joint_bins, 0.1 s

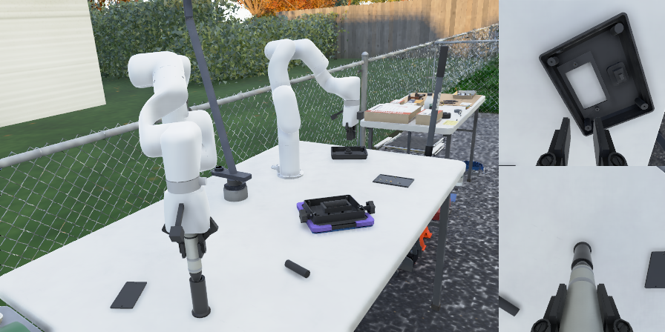R joints -28 -5 -14 129 -1 55 18, 383 -620 189, 1 0 -100, -87 -50 -1, 33. L joints -37 -10 -30 145 -7 44 121, 209 674 125, -1 0 -100, -3 100 0, 26. Camera 1039 -1213 677, -59 74 -32, 80 60 -7

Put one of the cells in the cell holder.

128 128 128 128 128 128 128 0 125 137 124 122 135 127 135 75
